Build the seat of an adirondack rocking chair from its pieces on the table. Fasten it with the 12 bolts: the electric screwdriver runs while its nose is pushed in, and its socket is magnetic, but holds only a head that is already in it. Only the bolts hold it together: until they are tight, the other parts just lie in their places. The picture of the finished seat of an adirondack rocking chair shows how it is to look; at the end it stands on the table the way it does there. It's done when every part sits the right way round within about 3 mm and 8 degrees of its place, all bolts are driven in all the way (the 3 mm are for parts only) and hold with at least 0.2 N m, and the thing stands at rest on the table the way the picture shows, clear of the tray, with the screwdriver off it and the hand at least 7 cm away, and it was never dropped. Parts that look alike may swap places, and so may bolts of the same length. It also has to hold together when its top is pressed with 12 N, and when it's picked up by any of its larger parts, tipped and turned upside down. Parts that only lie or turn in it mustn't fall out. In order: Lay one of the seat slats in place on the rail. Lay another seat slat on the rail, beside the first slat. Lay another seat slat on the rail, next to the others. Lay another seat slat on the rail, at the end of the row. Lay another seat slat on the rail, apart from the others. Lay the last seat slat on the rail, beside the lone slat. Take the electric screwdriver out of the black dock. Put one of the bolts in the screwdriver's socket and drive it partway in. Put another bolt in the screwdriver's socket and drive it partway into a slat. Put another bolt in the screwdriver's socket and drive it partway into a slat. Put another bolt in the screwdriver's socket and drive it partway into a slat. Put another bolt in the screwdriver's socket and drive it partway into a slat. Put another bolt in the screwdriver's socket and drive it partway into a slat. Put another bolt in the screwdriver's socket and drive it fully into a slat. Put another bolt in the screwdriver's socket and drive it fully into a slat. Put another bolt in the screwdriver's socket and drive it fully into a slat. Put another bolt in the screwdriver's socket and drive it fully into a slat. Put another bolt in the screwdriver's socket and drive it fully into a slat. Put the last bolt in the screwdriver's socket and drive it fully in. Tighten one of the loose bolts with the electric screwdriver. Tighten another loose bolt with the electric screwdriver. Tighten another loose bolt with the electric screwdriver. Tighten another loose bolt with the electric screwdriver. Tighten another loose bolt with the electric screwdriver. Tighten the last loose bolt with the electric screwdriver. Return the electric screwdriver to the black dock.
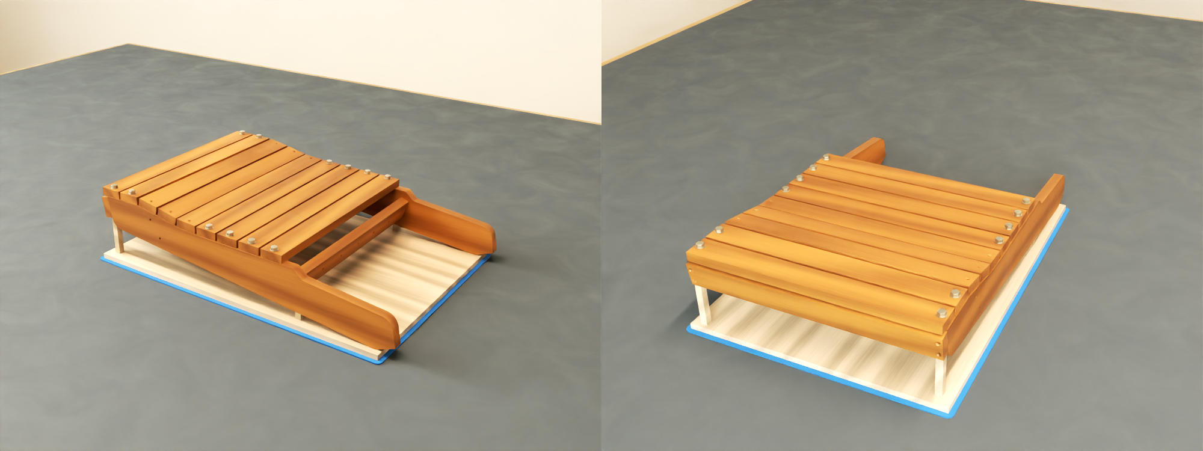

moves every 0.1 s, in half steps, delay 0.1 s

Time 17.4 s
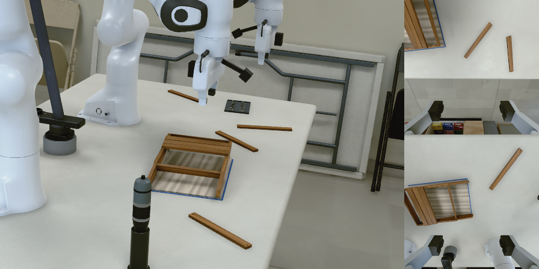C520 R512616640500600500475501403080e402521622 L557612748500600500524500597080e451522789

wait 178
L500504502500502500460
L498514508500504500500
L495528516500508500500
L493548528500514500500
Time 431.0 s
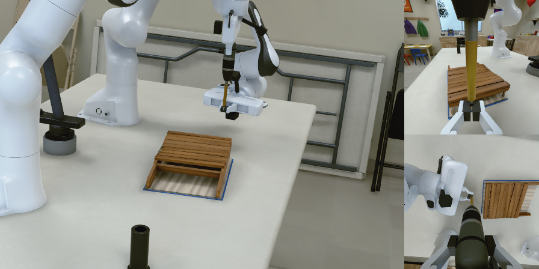C520 R529605735500600501486501401036e445544648 L528651735456507410410499544002e495544808

L500488500
L498490500
L498494500498500500500
L500500500
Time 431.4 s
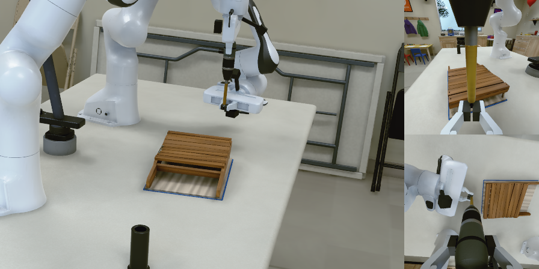C520 R529604735500600501487501401036e445544648 L528650735456507410410499544003e494543808

L500506500
L500506500
hold
hold
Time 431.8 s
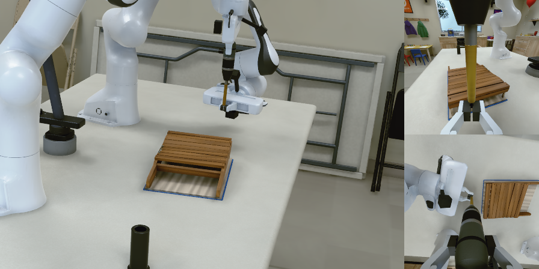C520 R528605735500600501487501401036e445544648 L528650735456506410410500544002e495544808

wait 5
L500500500500500500514
L500500500500500500511
hold
hold
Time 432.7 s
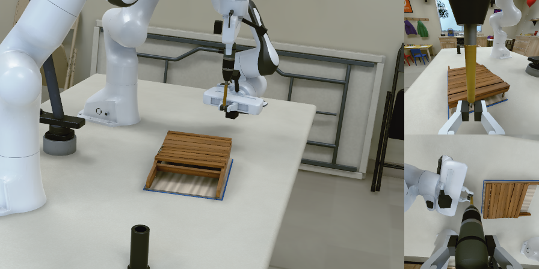C520 R529605735500600501486501401036e445544648 L528651735456507410410500544014e495544808

hold
hold
hold
hold
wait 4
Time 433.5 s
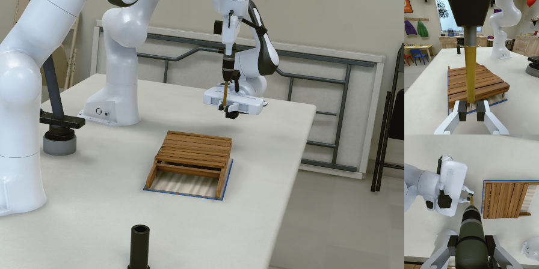C520 R529605735500600501487501401036e445544648 L528650735456507410410500544013e495544808

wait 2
R500498498
R495496490 L505500510
R489494481 L509500522500500500496
R474496461 L518502541499500488500
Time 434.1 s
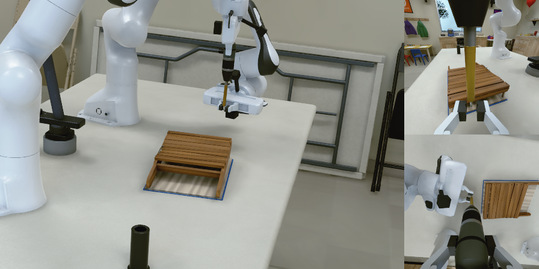C520 R528605734500600501487501401036e445543648 L528650735456506410410500544013e495544809

R459502442 L523506561499502474500
R444508429 L522512577495506448500
R436514421 L516520581492512424500
R434516417 L514524583491518412500
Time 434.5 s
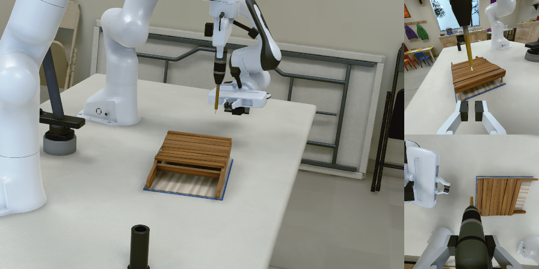C520 R520606723501600501487501401036e434533640 L532652748457514411413520545009e493543812

R434516417 L512524585493524410500
R434516417 L512524585495530412500e473484513
R434516417 L514522585496534414500
R434514415 L512522583496538416500
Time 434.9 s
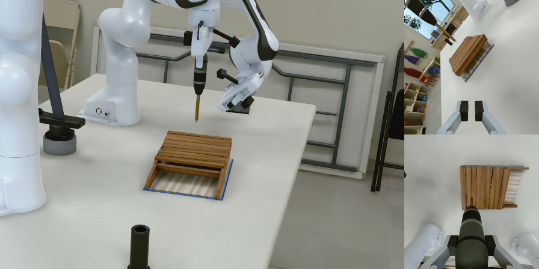C520 R505610706501600502487502401036e415524633 L536657766459537417453570554009e487539815

R433514413 L512522585498542418500
R438514415 L513524587498548420500
R440516419 L515522587500552424500
R449514435 L515524587502556426500
